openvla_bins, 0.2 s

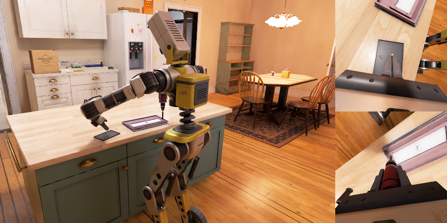R -36 -81 1758, -2 96 29, -93 8 -35, 35. L -404 111 1515, 37 63 69, 77 21 -60, 2. Base. Camera 620, 2 -95 -30

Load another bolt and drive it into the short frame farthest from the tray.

128 130 127 128 128 128 0 128 128 128 128 128 128 1 128 128 128
